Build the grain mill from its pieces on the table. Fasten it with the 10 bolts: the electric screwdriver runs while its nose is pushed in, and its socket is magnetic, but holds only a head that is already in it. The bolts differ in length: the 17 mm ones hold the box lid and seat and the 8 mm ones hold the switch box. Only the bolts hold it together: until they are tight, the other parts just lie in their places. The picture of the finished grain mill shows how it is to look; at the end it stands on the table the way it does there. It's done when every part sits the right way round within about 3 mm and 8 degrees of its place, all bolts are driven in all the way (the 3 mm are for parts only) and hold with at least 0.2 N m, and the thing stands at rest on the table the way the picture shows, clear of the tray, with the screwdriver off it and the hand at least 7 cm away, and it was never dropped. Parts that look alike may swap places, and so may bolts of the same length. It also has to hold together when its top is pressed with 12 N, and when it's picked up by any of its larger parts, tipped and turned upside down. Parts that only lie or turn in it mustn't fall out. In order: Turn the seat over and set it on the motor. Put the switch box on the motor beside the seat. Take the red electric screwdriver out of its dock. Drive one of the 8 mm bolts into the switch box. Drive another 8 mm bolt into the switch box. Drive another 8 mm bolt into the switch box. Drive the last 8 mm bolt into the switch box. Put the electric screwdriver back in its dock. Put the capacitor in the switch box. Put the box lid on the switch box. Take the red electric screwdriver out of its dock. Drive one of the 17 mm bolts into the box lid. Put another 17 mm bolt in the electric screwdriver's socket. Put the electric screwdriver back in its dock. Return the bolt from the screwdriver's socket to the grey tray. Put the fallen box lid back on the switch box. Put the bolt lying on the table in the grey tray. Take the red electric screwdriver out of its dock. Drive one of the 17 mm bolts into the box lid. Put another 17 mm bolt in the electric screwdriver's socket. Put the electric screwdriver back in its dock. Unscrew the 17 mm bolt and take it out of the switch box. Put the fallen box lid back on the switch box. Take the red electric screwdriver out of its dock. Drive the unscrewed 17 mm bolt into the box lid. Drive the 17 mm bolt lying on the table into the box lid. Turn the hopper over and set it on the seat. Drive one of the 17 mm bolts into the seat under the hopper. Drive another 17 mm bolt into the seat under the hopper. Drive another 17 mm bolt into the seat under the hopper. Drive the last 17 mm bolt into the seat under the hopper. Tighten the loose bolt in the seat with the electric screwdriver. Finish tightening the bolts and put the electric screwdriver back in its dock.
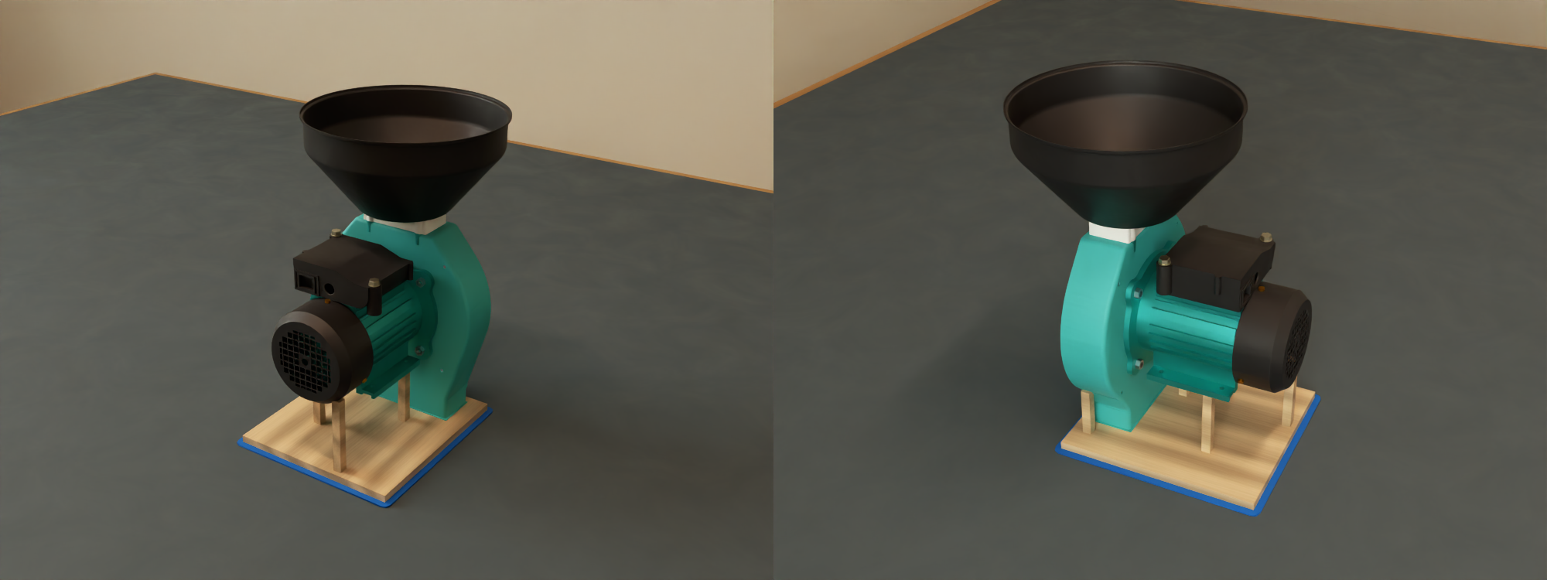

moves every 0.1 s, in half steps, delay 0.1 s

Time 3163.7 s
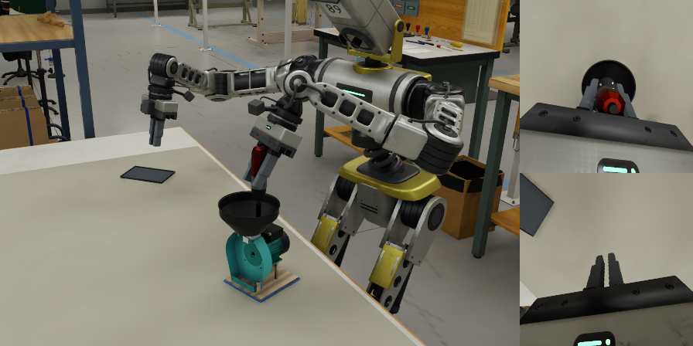C522 R428636630485598486567500426009e468610696 L497617521457587477454501589030e586595515

hold
hold
hold
hold
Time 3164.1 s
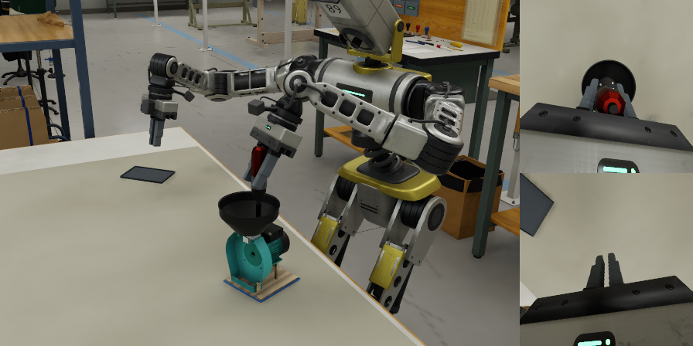C522 R428636630485598486567500426009e468610696 L497617521457587477454501589030e586595515

hold
hold
hold
hold
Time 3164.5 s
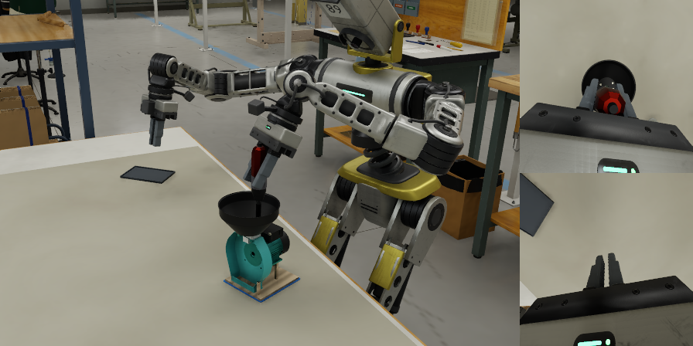C522 R428636630485598486567500426009e468610696 L497617521457587477454501589030e586595515

hold
hold
hold
hold
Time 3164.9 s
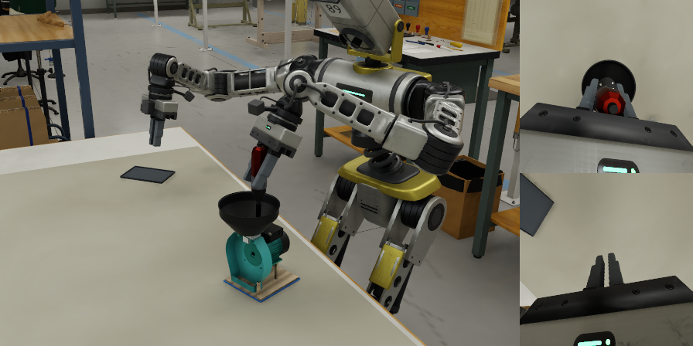C522 R428636630485598486567500426009e468610696 L497617521457587477454501589030e586595515

hold
hold
hold
hold
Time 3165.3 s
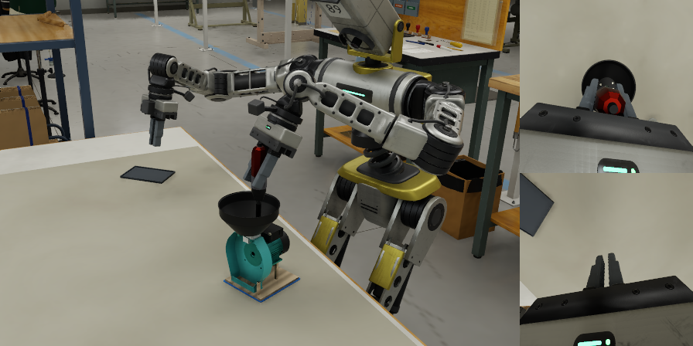C522 R428636630485598486567500426009e468610696 L497617521457587477454501589030e586595515

hold
hold
hold
hold
